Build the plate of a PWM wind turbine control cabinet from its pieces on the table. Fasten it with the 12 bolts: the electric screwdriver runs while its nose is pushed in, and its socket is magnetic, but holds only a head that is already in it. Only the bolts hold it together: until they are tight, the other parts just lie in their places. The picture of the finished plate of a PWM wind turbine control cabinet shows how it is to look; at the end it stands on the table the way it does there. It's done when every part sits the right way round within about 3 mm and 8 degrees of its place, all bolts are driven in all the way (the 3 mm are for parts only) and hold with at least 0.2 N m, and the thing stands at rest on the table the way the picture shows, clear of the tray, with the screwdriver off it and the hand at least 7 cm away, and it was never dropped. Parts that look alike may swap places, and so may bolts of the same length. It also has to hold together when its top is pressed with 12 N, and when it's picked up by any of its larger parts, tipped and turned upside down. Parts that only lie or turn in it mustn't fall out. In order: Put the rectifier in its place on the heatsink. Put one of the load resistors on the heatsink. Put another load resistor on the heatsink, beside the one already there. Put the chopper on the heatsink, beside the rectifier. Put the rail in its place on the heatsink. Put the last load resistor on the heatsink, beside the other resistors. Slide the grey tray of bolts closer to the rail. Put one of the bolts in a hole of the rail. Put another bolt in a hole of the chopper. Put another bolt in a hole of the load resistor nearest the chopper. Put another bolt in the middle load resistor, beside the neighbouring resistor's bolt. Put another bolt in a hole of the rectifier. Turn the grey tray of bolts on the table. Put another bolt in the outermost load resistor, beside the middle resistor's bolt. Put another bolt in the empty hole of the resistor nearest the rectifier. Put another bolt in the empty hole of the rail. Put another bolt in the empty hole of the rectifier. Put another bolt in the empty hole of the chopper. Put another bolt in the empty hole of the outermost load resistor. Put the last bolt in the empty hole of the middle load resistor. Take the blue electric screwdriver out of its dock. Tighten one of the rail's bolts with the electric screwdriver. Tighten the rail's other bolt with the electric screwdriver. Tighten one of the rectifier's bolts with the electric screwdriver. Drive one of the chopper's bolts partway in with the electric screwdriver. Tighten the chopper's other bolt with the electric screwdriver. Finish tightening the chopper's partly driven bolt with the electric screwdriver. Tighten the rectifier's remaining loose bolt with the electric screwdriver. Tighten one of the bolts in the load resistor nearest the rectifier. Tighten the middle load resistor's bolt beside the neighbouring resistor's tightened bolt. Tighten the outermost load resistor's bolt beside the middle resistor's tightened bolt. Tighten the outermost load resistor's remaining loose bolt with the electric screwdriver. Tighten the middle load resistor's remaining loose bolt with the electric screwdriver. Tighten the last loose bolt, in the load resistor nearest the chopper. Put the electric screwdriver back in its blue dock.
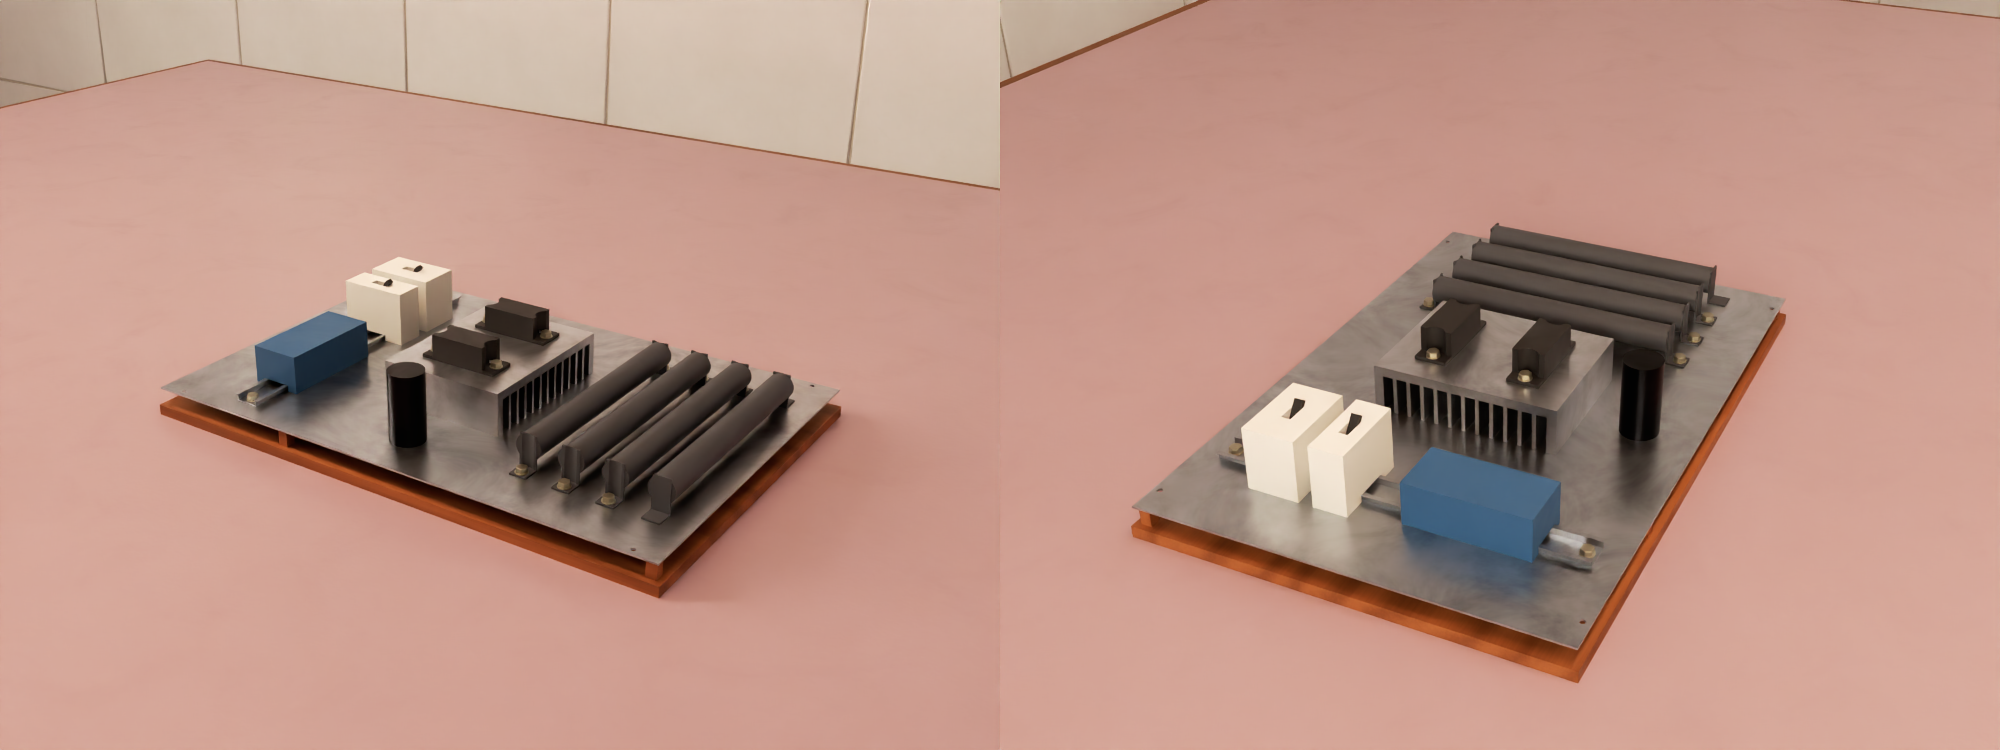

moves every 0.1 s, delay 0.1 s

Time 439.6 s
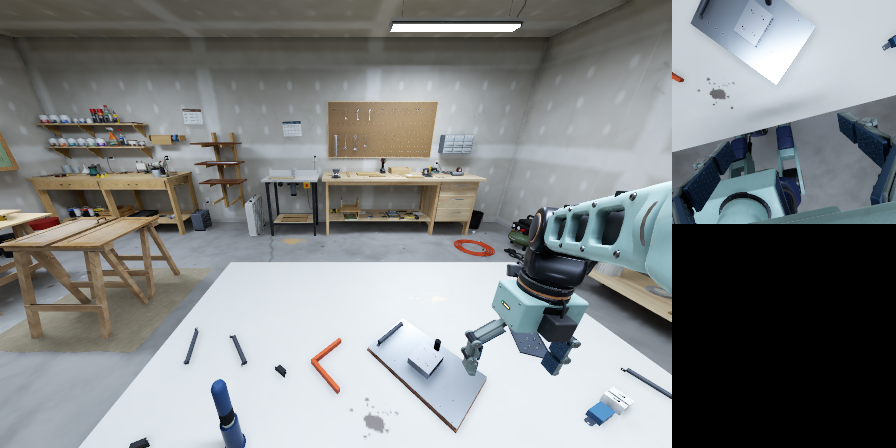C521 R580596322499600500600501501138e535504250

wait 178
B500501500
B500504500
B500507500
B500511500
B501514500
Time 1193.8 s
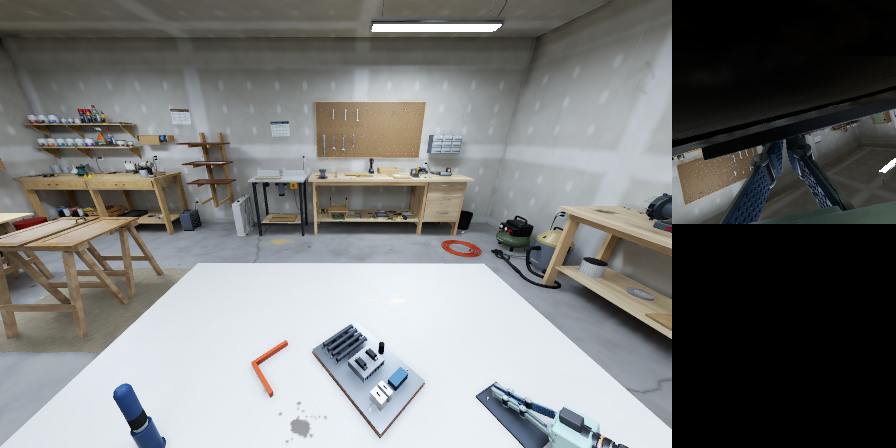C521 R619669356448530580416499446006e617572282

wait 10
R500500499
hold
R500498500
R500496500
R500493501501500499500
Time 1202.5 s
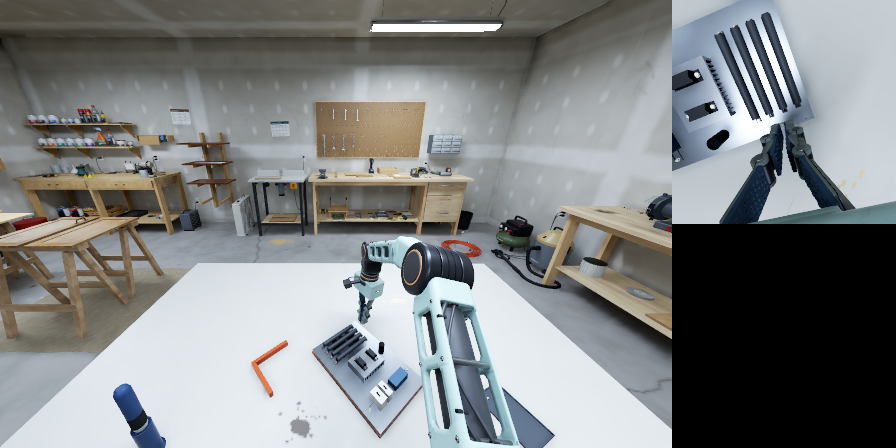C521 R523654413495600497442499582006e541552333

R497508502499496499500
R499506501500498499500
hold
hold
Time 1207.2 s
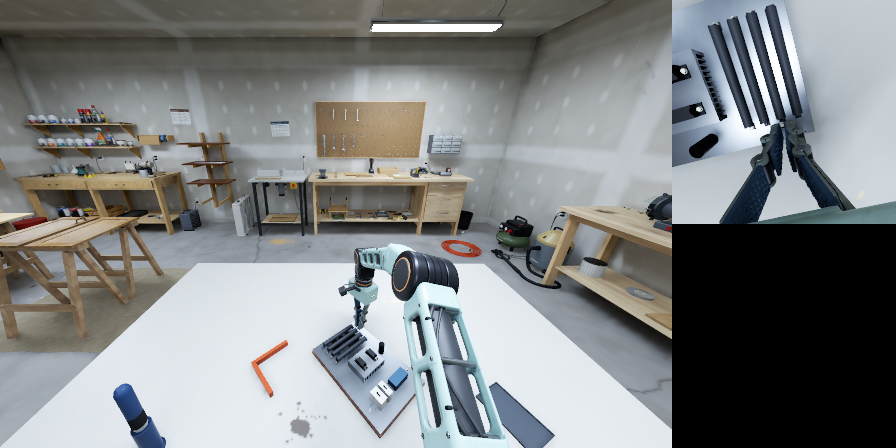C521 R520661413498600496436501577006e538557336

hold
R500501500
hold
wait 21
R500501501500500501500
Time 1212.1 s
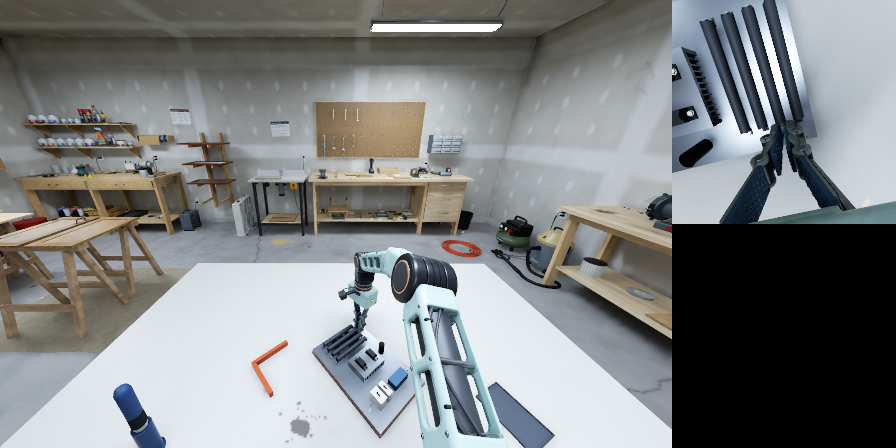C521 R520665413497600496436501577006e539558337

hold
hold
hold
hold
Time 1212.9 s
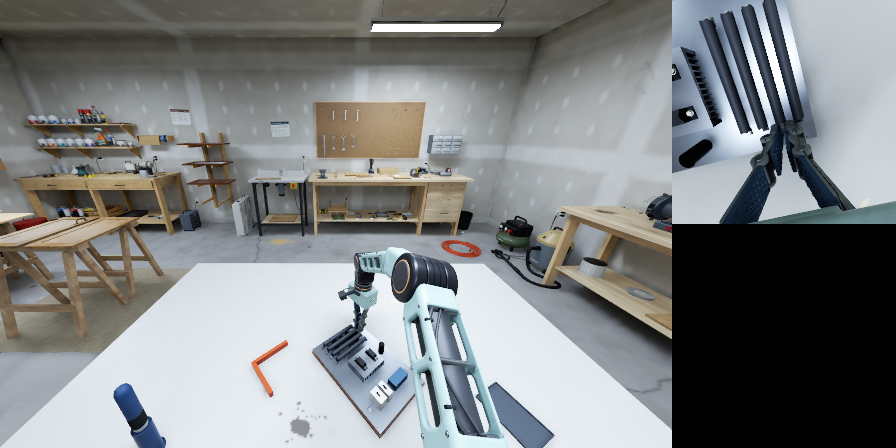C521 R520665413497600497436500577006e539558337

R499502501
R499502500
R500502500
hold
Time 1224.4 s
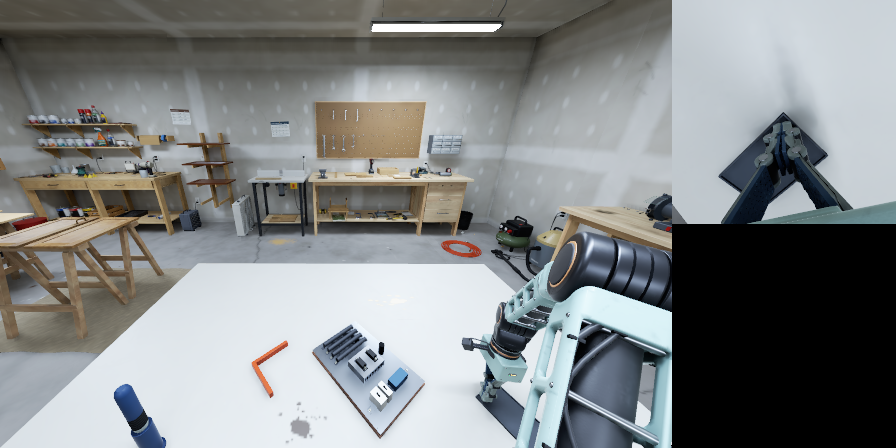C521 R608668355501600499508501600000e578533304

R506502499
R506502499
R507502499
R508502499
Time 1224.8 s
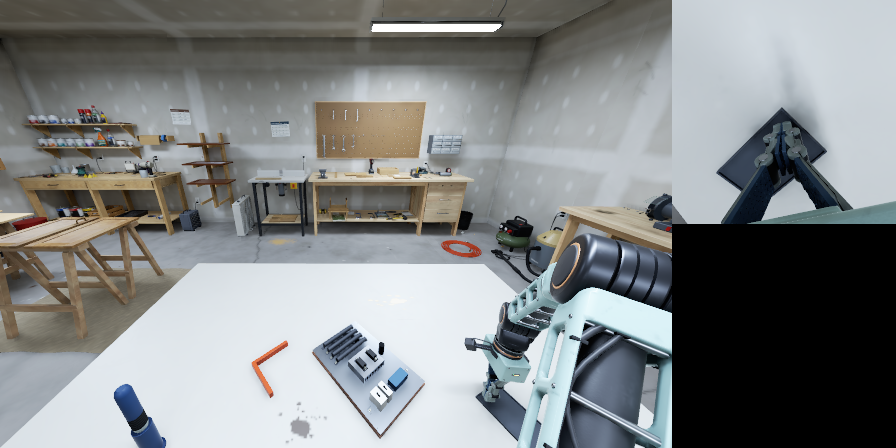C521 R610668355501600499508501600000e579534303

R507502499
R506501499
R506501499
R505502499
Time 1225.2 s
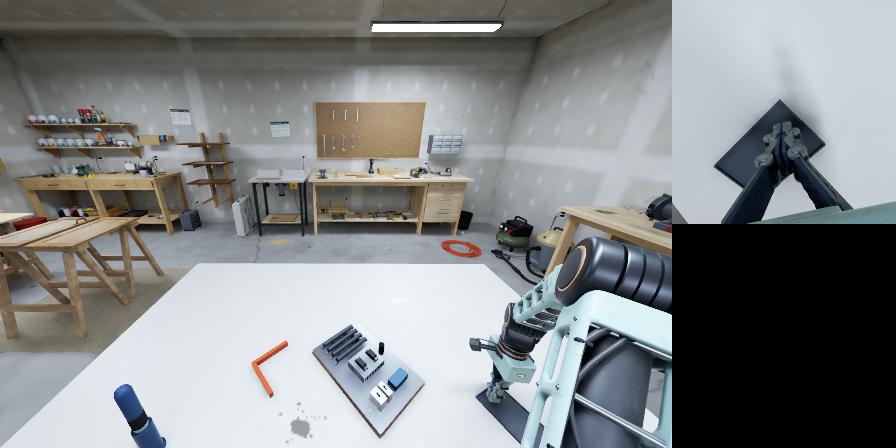C521 R613668355500600499508501600000e581535303

hold
R501501500
hold
hold
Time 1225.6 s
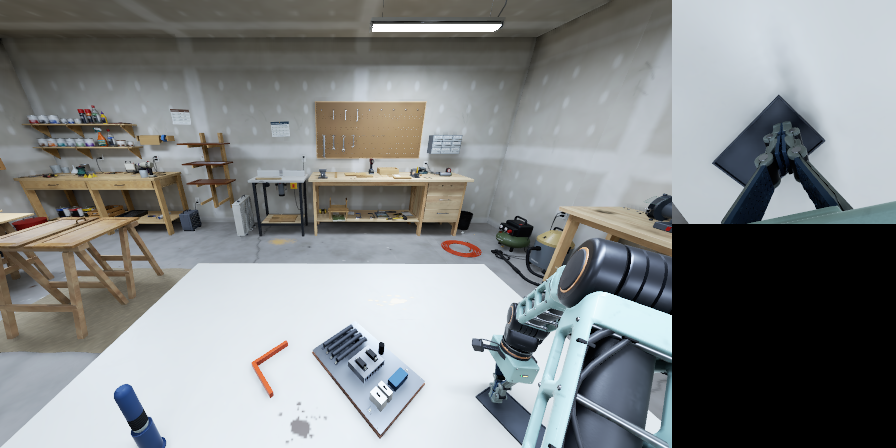C521 R614668355501600499508501600000e581535303

hold
hold
Re505502495
hold
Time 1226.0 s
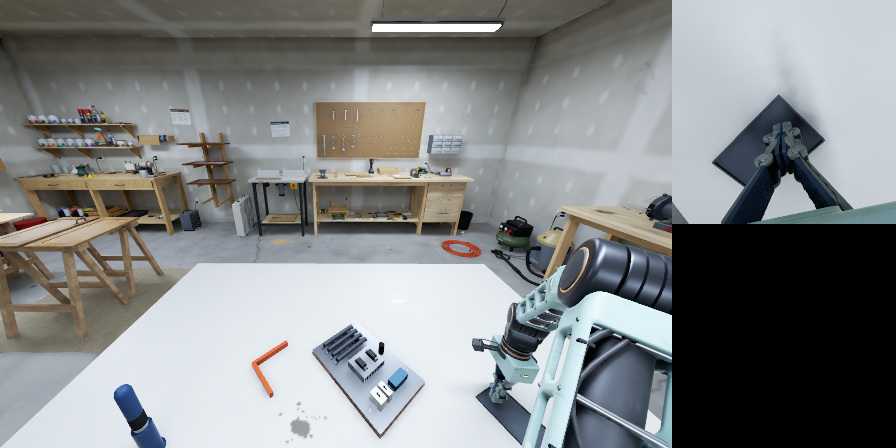C521 R614668355501600499508501600000e581535303

R500499500
R500496500
R500494500
R500501500
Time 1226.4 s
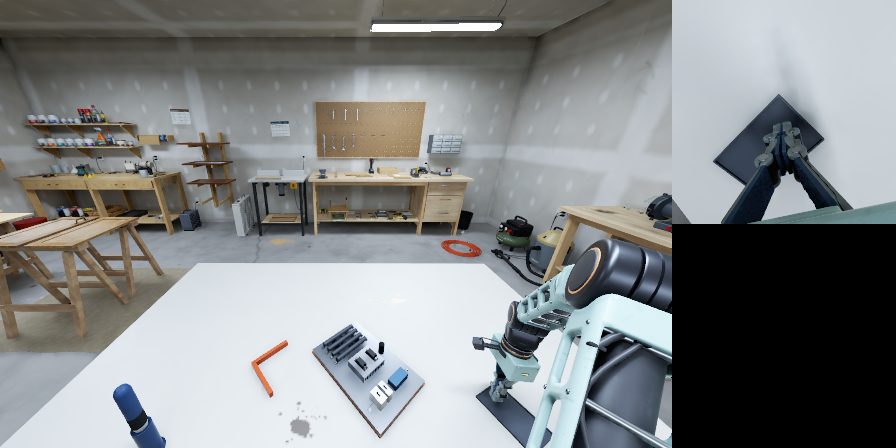C521 R614666355501600499508501600000e582535301

hold
hold
hold
hold
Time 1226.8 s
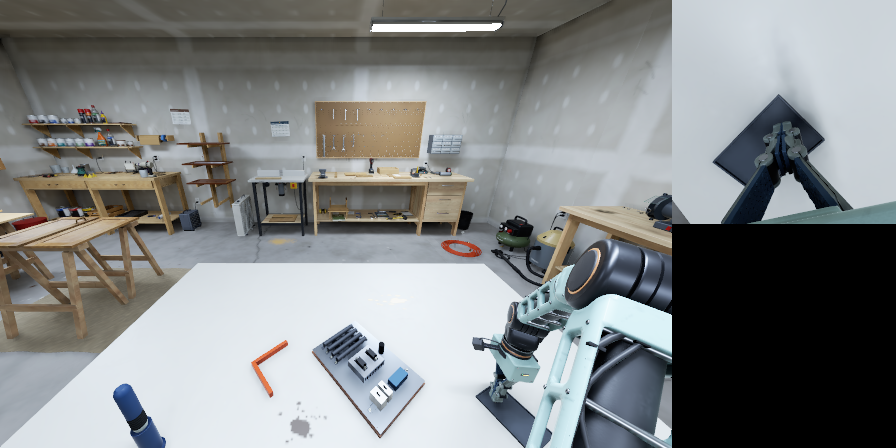C521 R614667355500600499508501600000e582535301

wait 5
R500499500
R500498500
R500497499
R500495496500500500540
R500492491500500500540
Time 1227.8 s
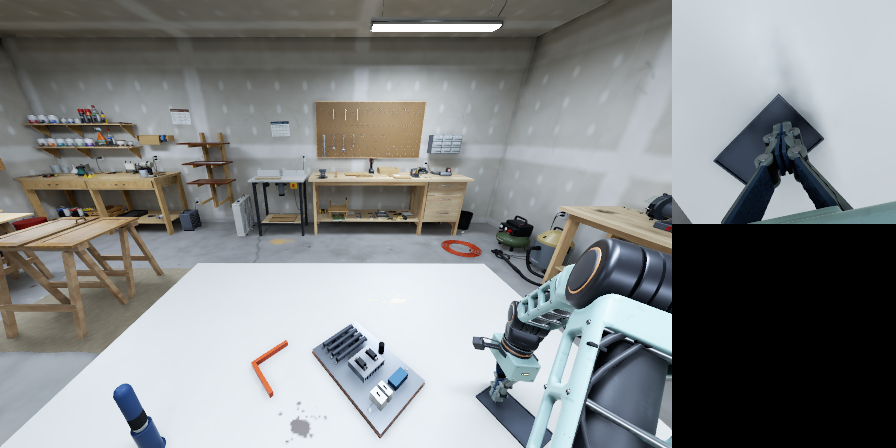C521 R614666354501600499508501600000e582534300

R501491487500500500540
R502492485500500500540
R502495485500500501540
R501498489500500501540
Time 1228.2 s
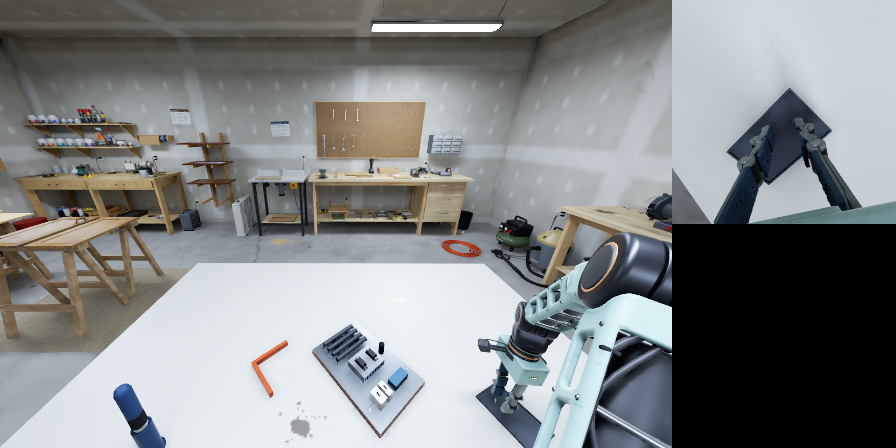C521 R615662349501600499508501600038e581530297

R501501493500500500540
R500501497499500500540
R500500499499500500540
R500500500500500500540
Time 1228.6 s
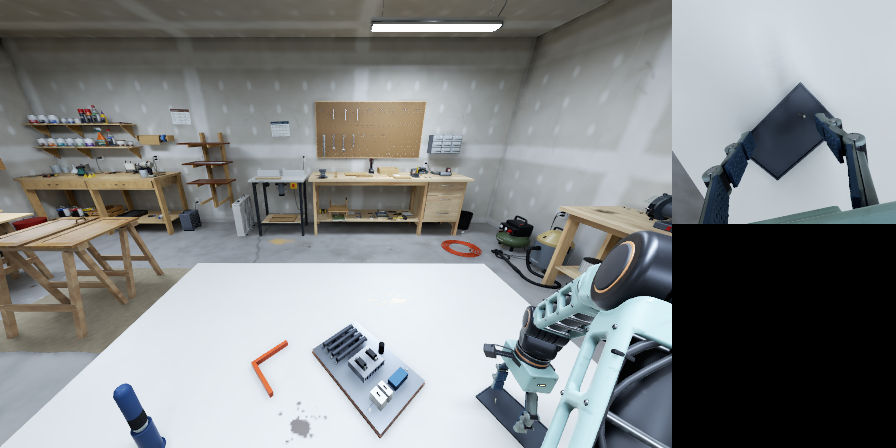C521 R615662346500600499508501600103e581529295

R500500500500500500528
hold
hold
hold
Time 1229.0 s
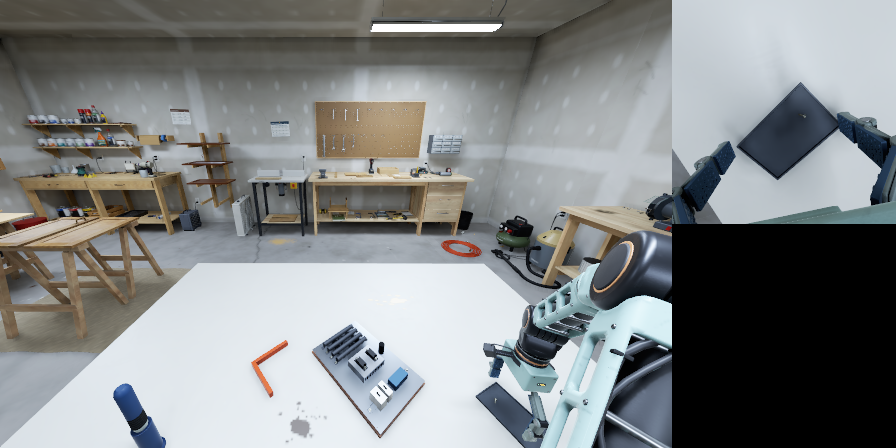C521 R615662346500600499508501600138e581529295

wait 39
R500499500
R500498500
R500496500
R500493501500502500500
R500491501500505500460
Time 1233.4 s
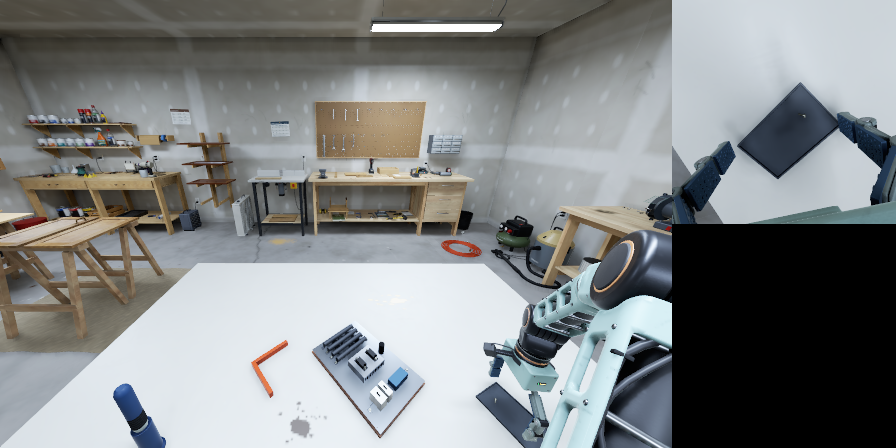C521 R615661346500600499508501600138e581529294

R500490501500509500460
R500490501500513500460
R500492502500515500460
R500495503500516500460
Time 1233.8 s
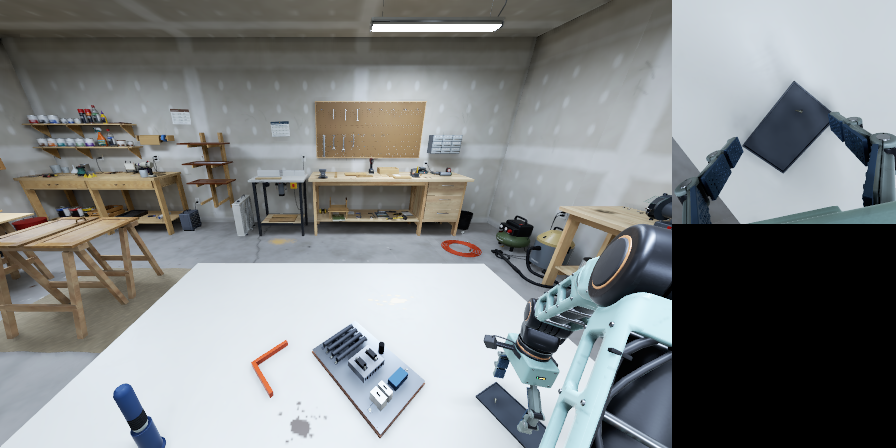C521 R615657346500600499522501598113e578527294

R500498503500518500460
R500499502500518500460
R500500502500517500460
R500500502500517500460
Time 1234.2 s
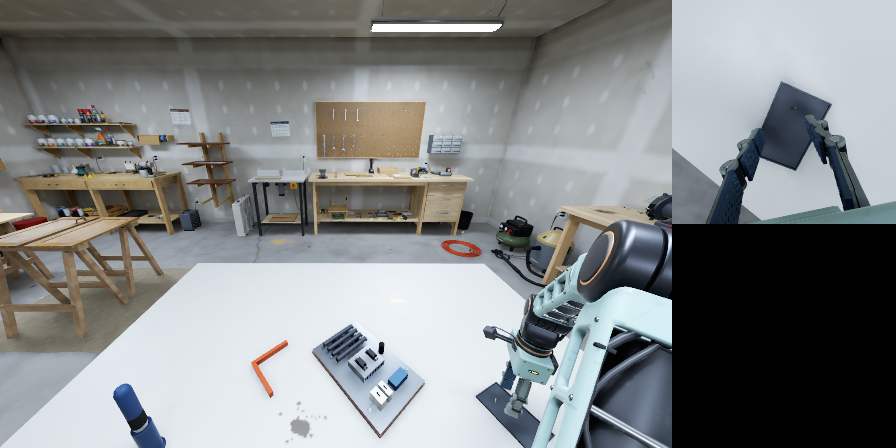C521 R615655347500600499547501588054e576526295

R500500503500517500472
R499500503500518500500
R500500502500518500500
R500500503500518500500
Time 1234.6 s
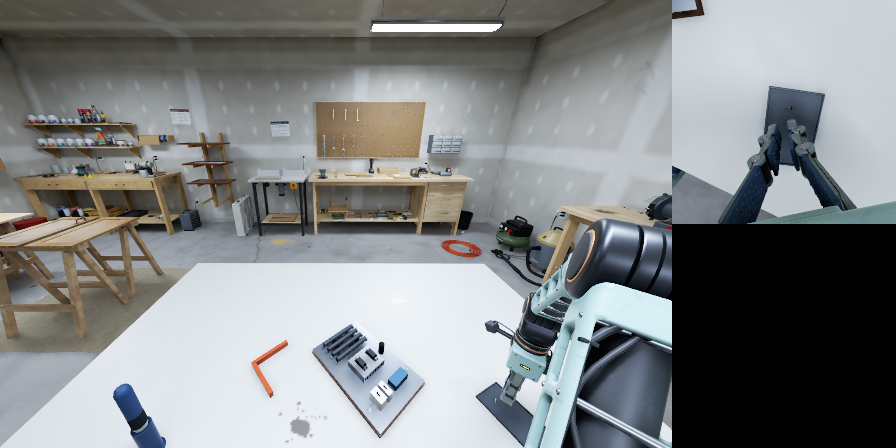C521 R615655348500600499569501573012e574526298

R500500502499517500500
R499500503500517500500
R500500503500518500500
R500500503500518500500
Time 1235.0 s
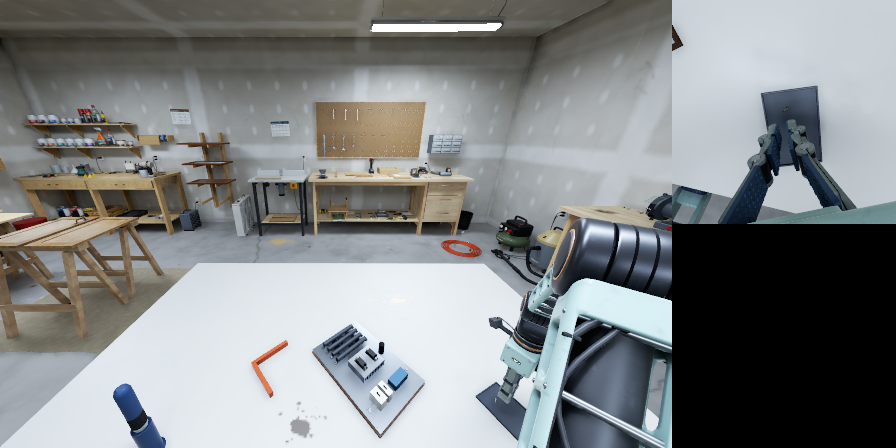C521 R615655349499600499586501551012e572527300

R500500503500517500500
R499500502500517500500
R500500502500518500500
R500501503500518500500
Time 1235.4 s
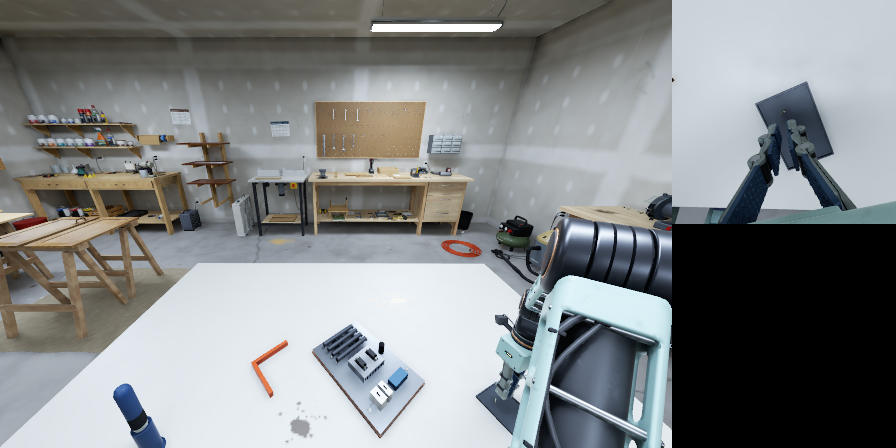C521 R615655350499600499596501526012e571527302

R500501503500517500500
R500500502500518500500
R500500502500518500500
R500500503500517500500
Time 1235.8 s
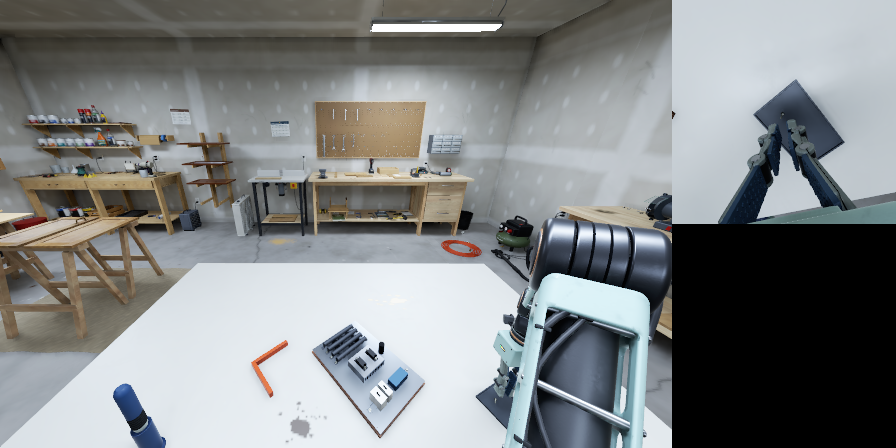C521 R614655351499600500600501498012e569528304

R499501503500517500500
R500502502500518499500
R500505502500517499500
R500508502500516500500
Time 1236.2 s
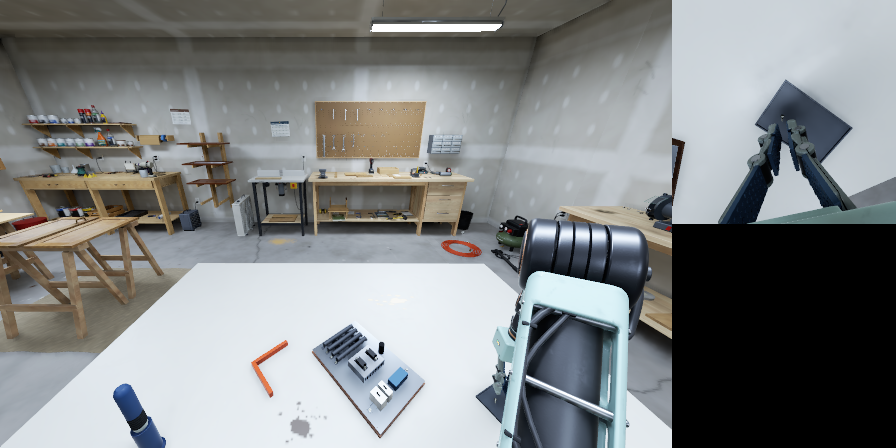C521 R614656352499600500596501471012e567529307

R500510503500515500500
R500512502500512500500
R500511501500508500500
R500508501500504500500
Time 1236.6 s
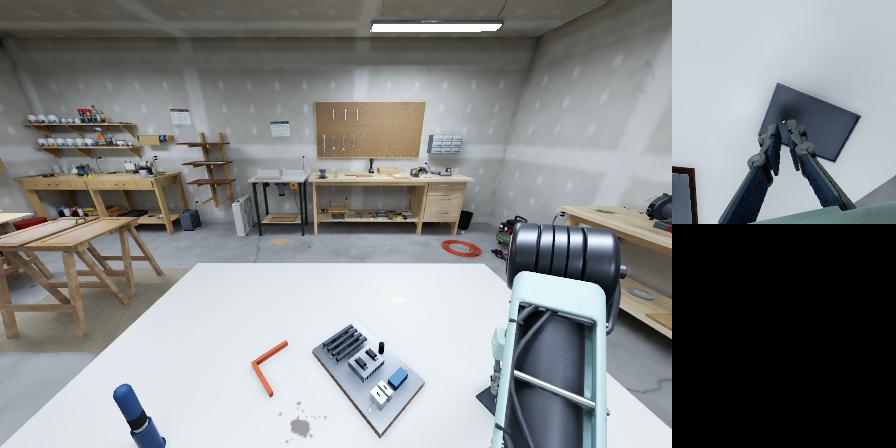C521 R614661353499600500586501450012e567532311

R500504500
R500501500500500500500
hold
hold
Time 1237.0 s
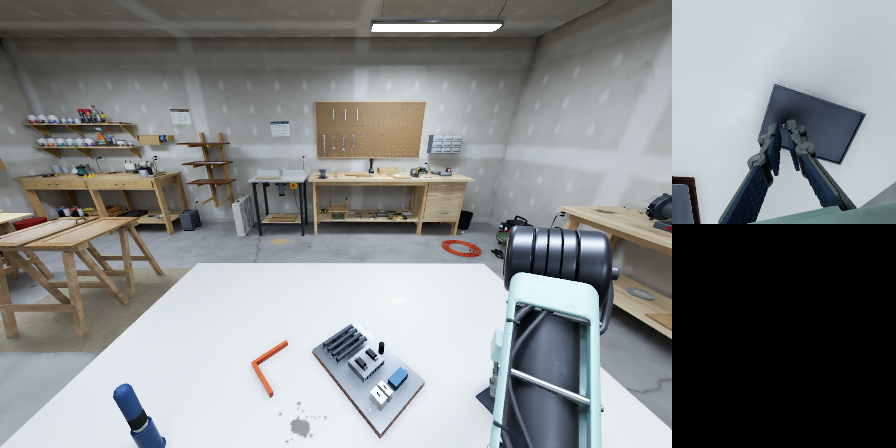C521 R614662353499600500585501448012e567533311

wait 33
R500502500
R500504500
R500506500
R500509500500500501500
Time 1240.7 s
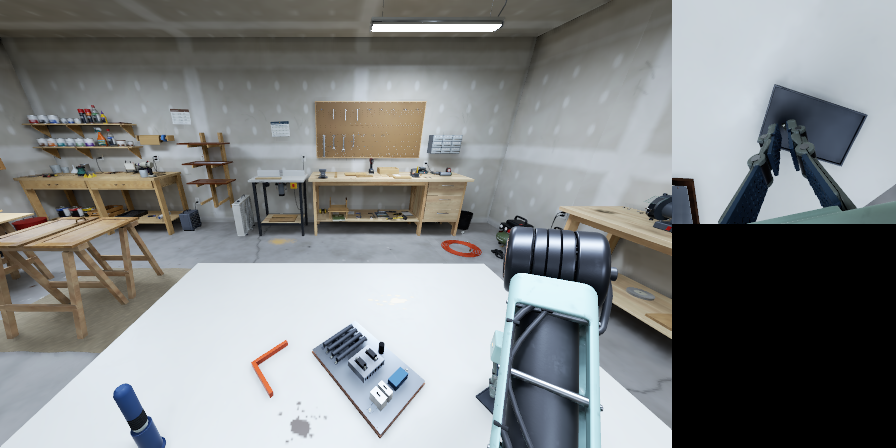C521 R614664353499600500585501448012e567534312

R500510500
R501509500
R501507500
R500505500
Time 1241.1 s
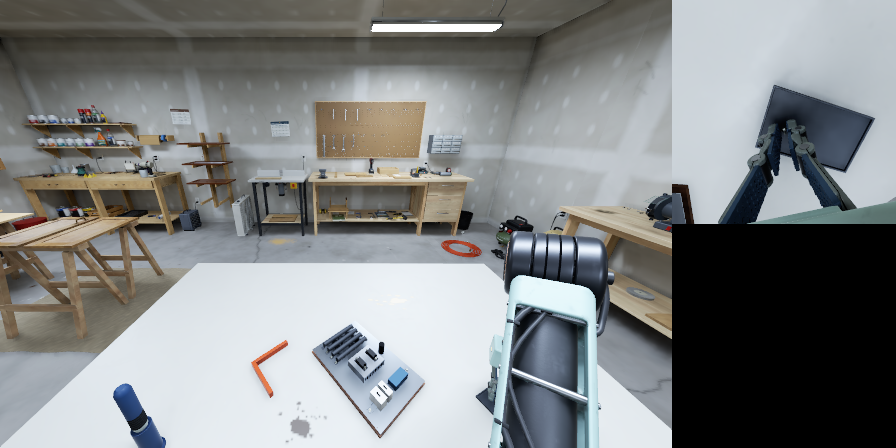C521 R614668353498600500585502448012e569536313

hold
hold
R500501500500500500494
R500501500500500500494
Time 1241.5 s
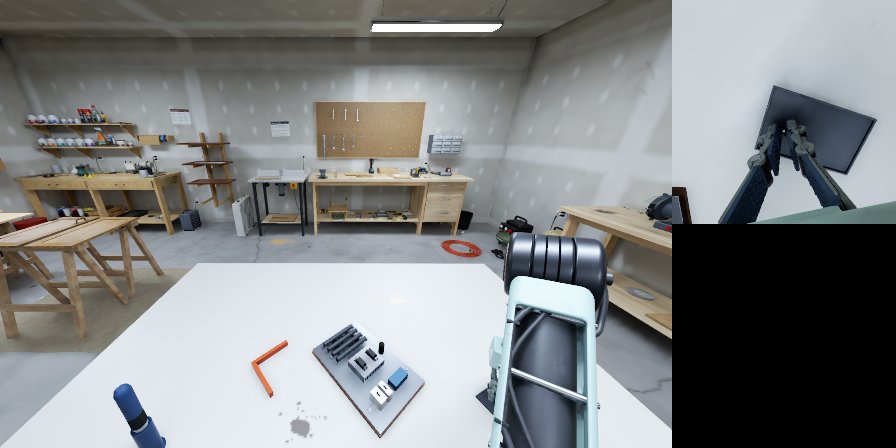C521 R614668354498600500585501448012e569536313

R500501500500500500495
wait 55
R500500500
R500499499
R500497499
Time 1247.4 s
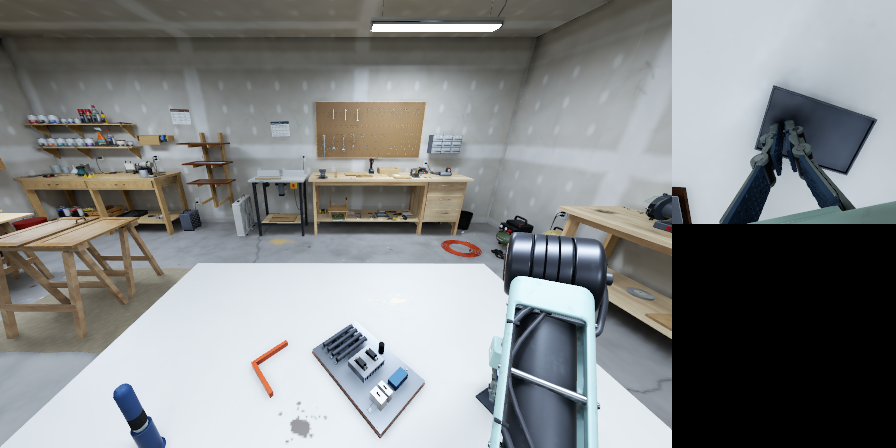C521 R614668353498600500585501448006e569536313

R500495500
R500495500500501500500
R500495500500503500500
R500495500500506500500
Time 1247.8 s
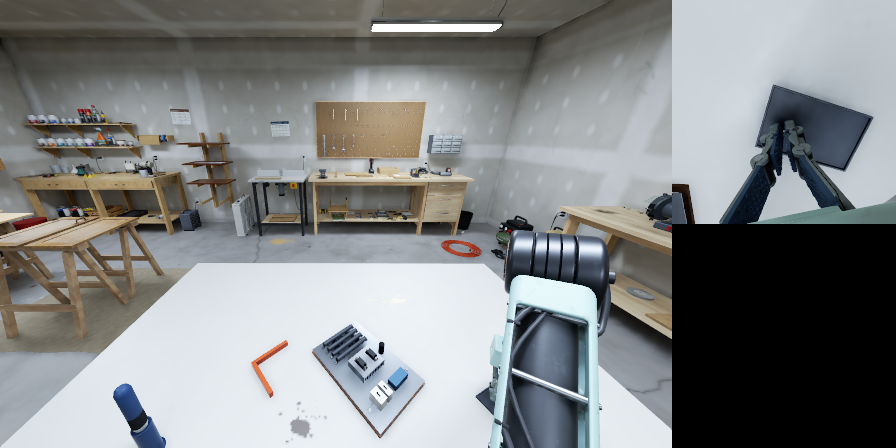C521 R614666353498600500585501447006e568535313

R500496500500508500500
R500497500500512500500
R500499500500515500500
R500500500500517500500
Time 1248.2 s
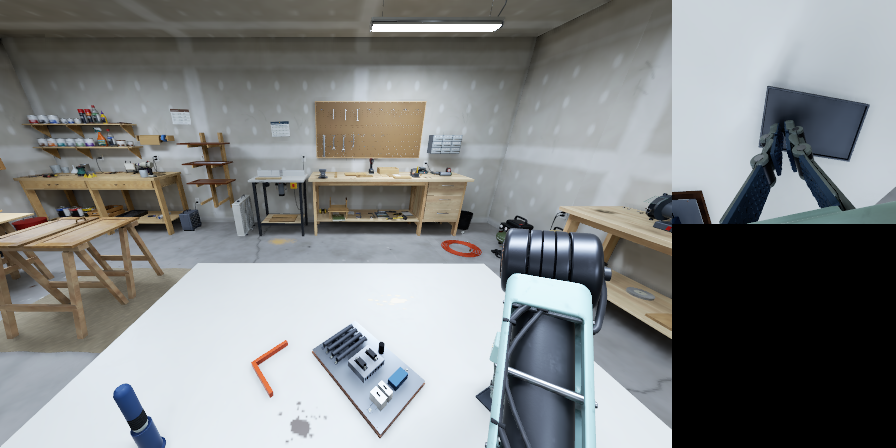C521 R614665353499600501576501434006e567534313

R500500499500518500500
R500500499500517500500
R500500499500517500500
R501500499499518500500
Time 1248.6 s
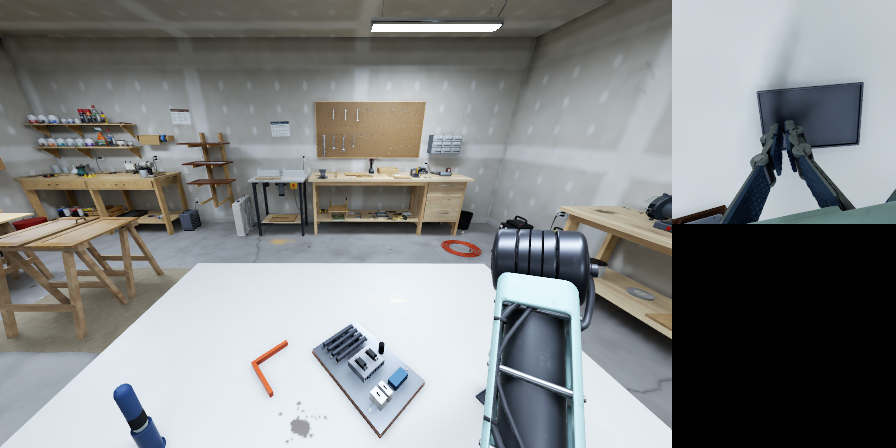C521 R614665353499600501555502417006e565535314

R500500499499518500500
R500500500500517500500
R500500499500518500500
R501500499500518500500
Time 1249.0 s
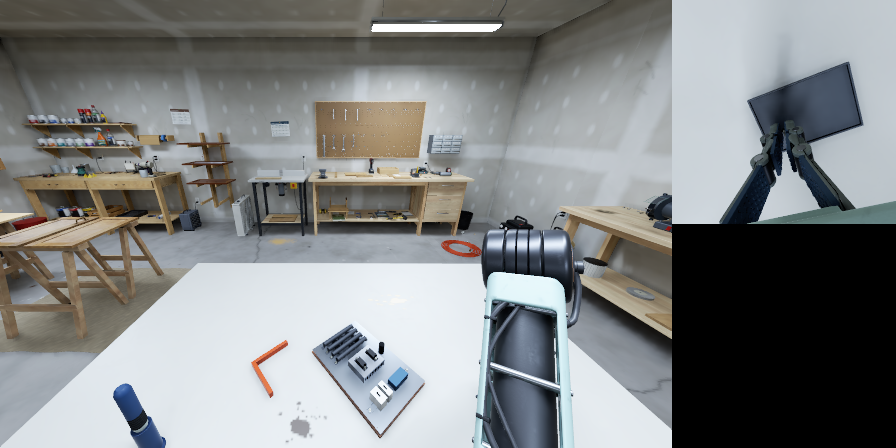C521 R614665353499600501530501405006e563535316

R500500499500517500500
R500500499500518500500
R500500500500518500500
R501500500500517500500
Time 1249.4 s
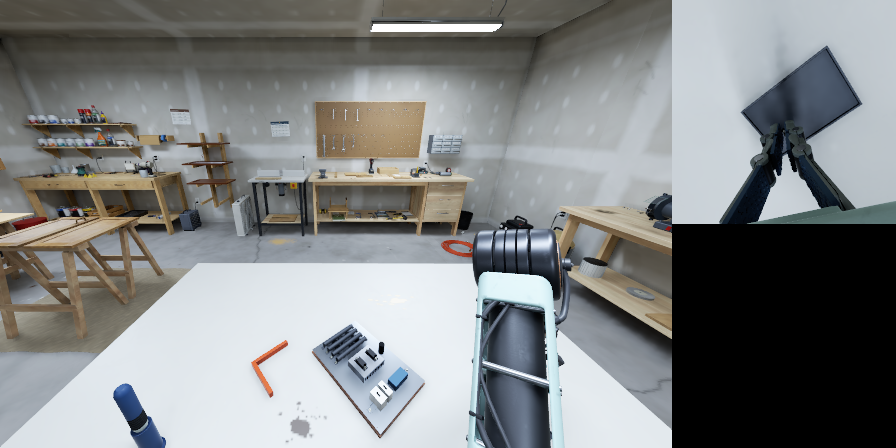C521 R614665352499600501503501400006e561536317

R501500499500517500500
R500500499500517500500
R500501499500516500500
R500502500500514500500
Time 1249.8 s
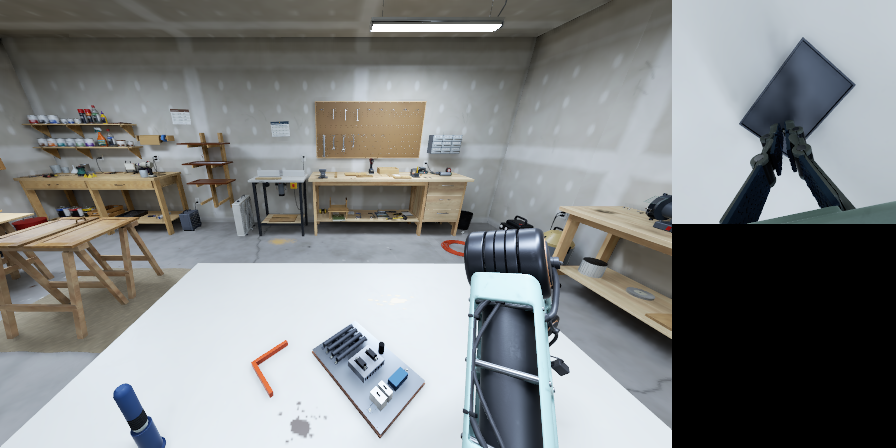C521 R614665352499600501477501403006e559537319

R500504500499510500500
R500505500499506499500
R500506500500503499500
R500505499
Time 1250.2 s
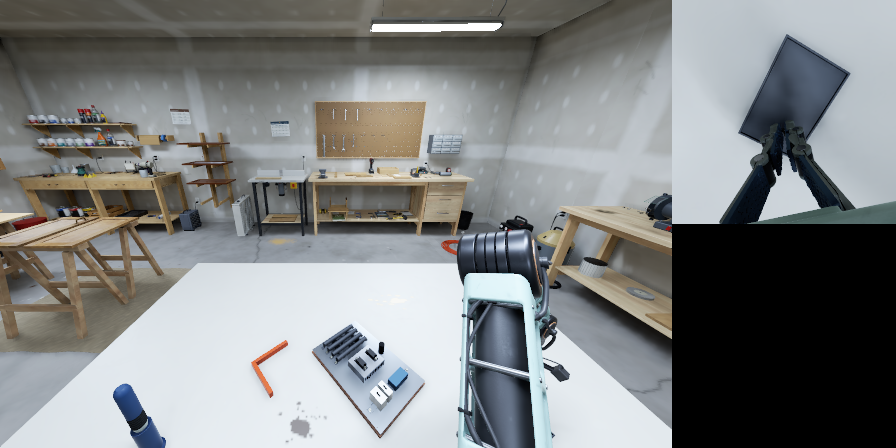C521 R614667352500600501464501407006e558538321

R500505499
R500503500
R500502500
Re499503502
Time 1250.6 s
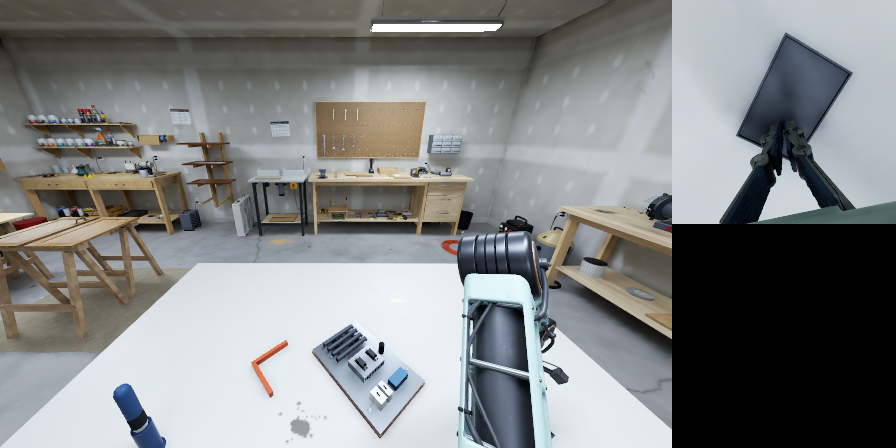C521 R614668352500600501464501407006e559539321

hold
hold
hold
hold
R500500500500501500505
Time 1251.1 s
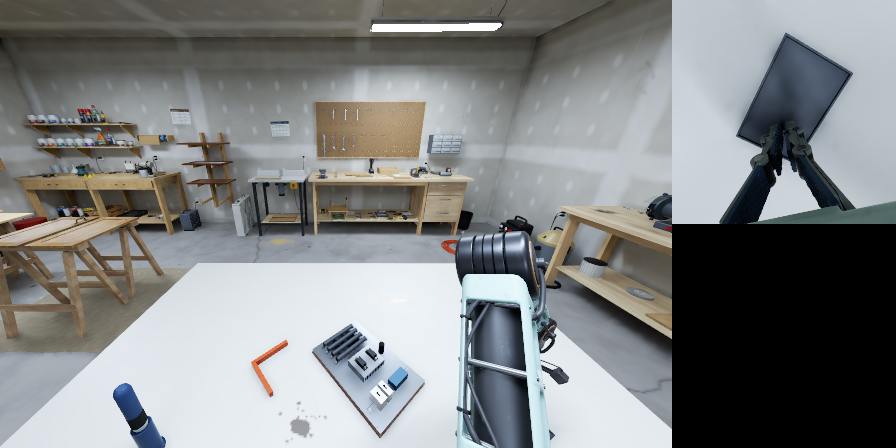C521 R614668352500600501464501407006e558539322

hold
hold
hold
hold
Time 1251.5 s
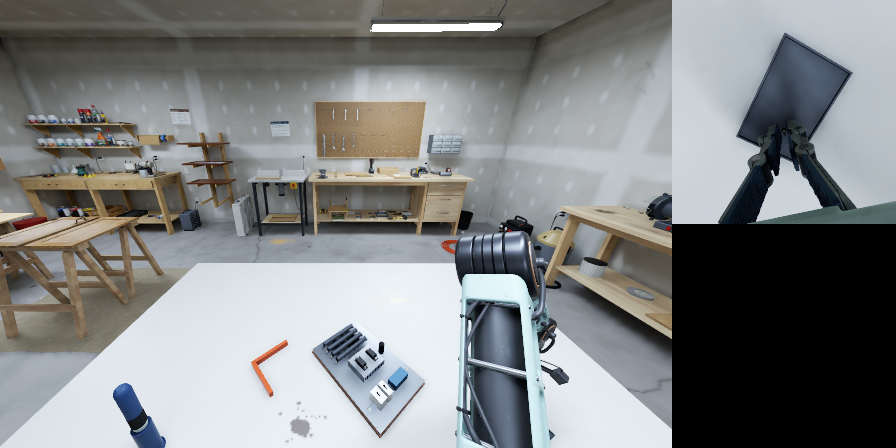C521 R614668352500600501463501407012e558539322

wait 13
R500498500
R500497500
R500495500500500501500
R499494500501500503500
R499494500503500506517
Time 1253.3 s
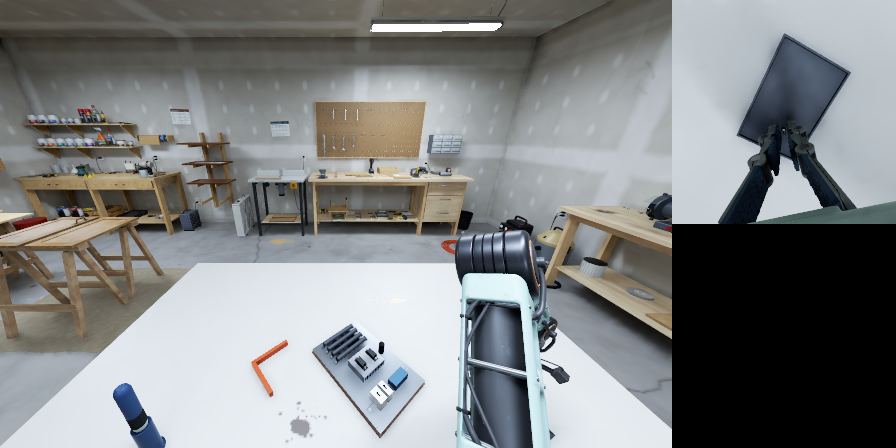C521 R614667352500600501463501407012e558539321

R497494500504500509500
R497494500505500512500
R496495500506500515500
R496495499507500516500
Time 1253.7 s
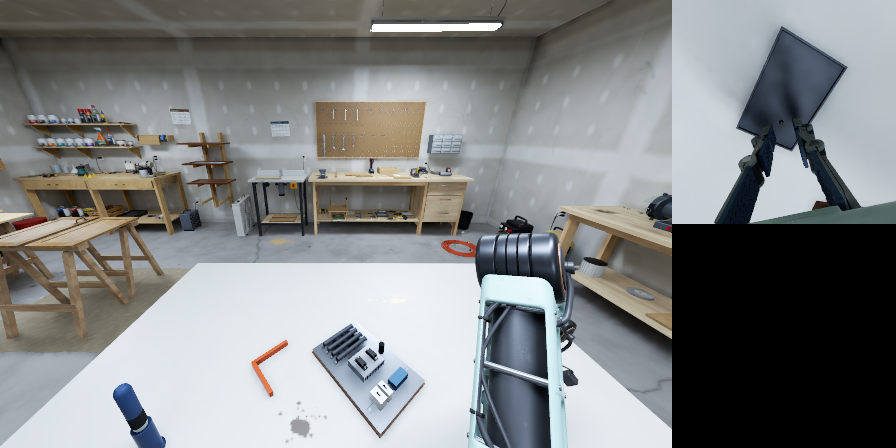C521 R613664352487599506463501407029e565538317

R495495500507500517500
R495496500507500517500
R495497499507500517500
R495496499508500518500
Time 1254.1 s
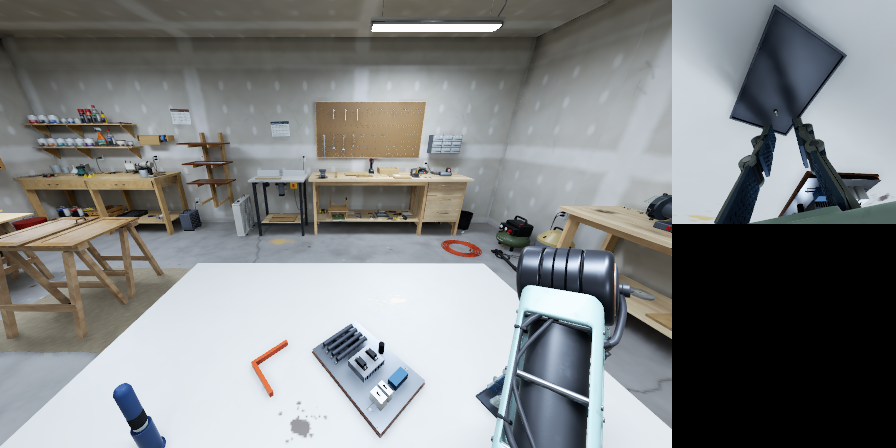C521 R611662352463591515463500407029e578542313

R495496500508500518500
R495497499507500517500
R494498499507500517500
R494499499507500518500
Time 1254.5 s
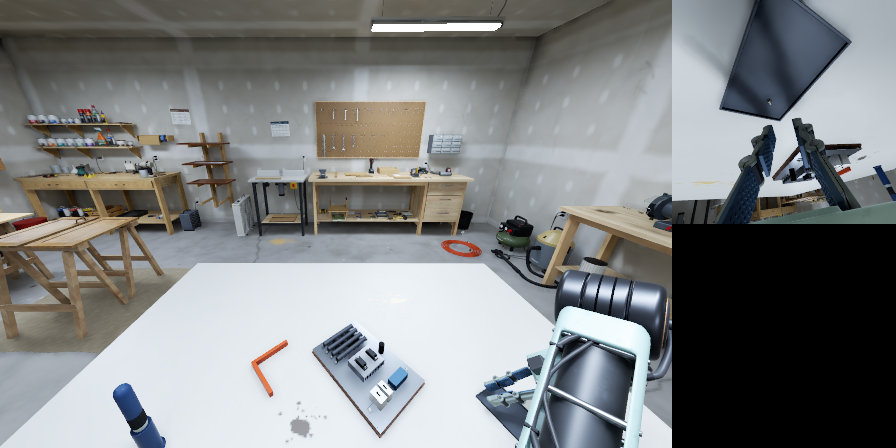C521 R609660351440576524463500407029e590550309

R495501500507500517500
R495502500507500517500
R495503500507501517500
R496505499507501516500
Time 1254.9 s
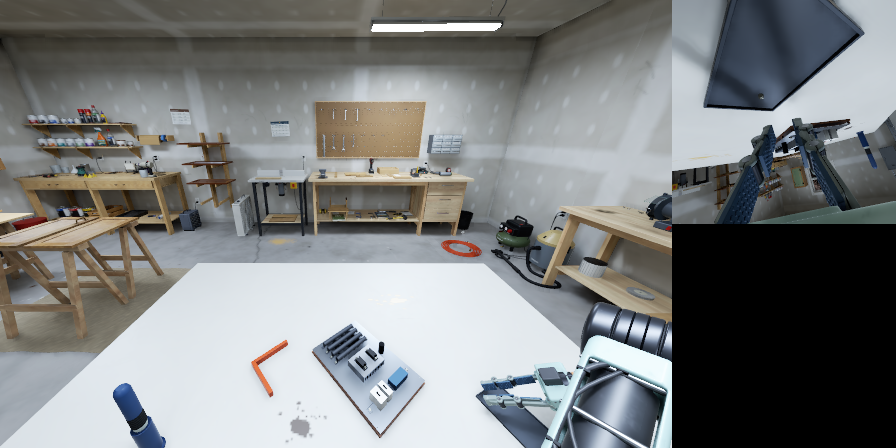C521 R607660351423555531463500407029e602563305

R497505499506500514500
R497504499504500511500
R497503500503500508500
R498502500502500504500
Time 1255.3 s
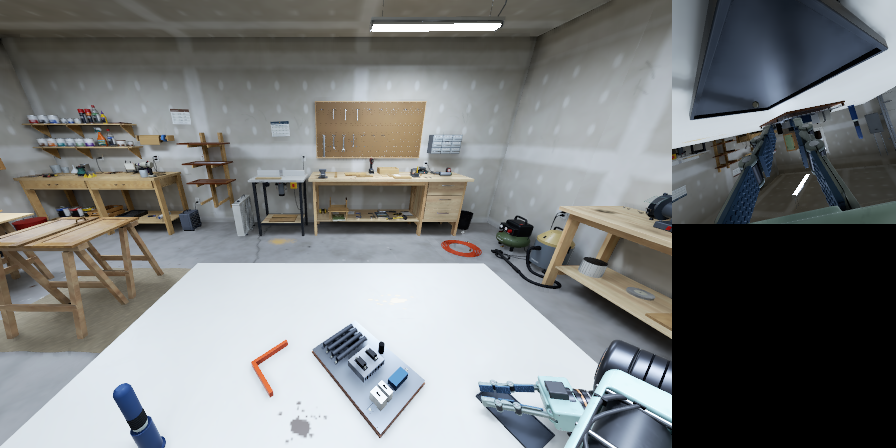C521 R605662351413535535463499407029e609577302

hold
hold
R500500500500501500500
hold
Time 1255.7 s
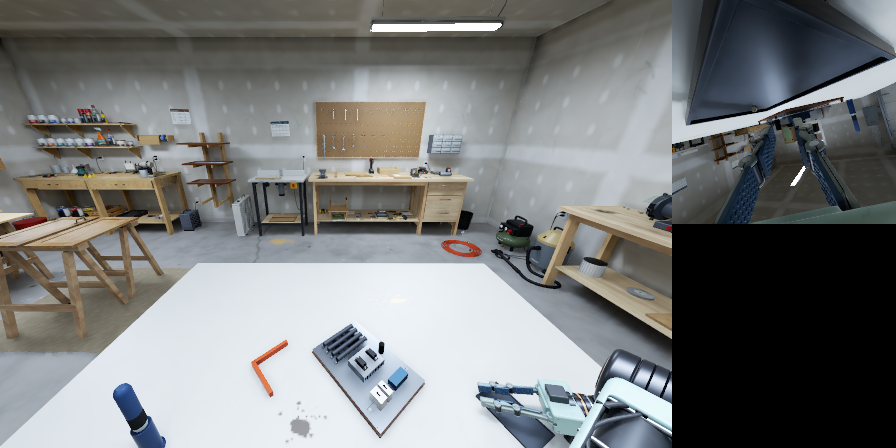C521 R605663351412531535463500407029e610580301

hold
hold
B500497500
B500489500
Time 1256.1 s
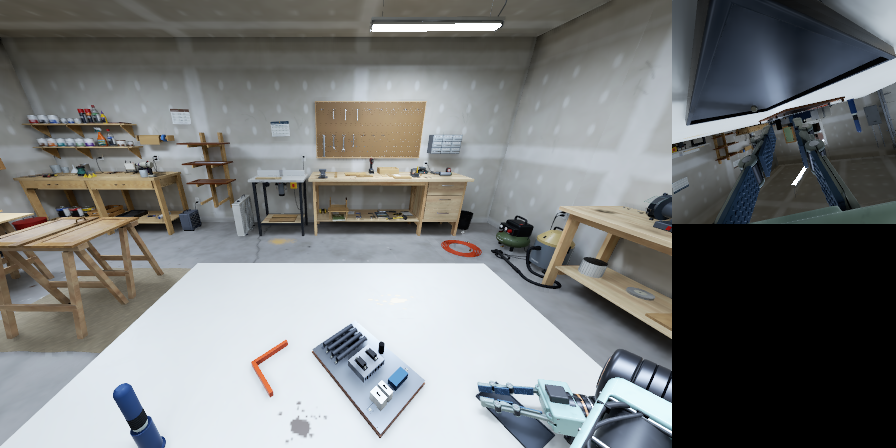C521 R605663351412531536462500407029e610580301

R501500500 B499481500
B499476500
B499475500
B499479500
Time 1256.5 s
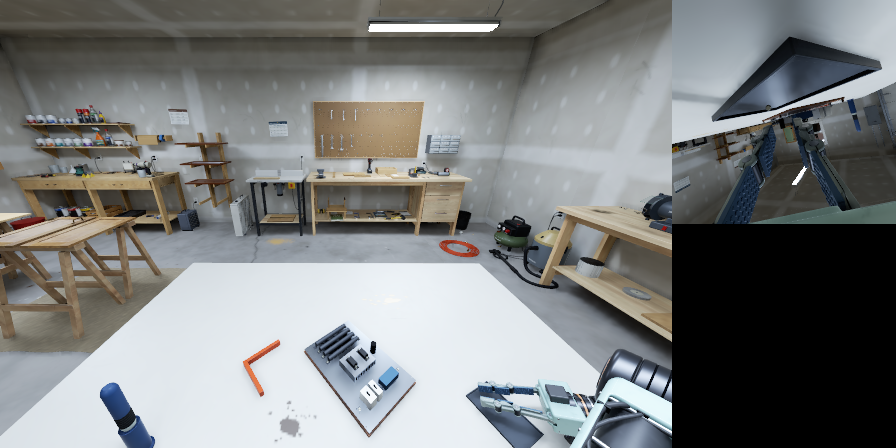C521 R605663351412531536462500407029e608580301

B500487500
hold
hold
hold
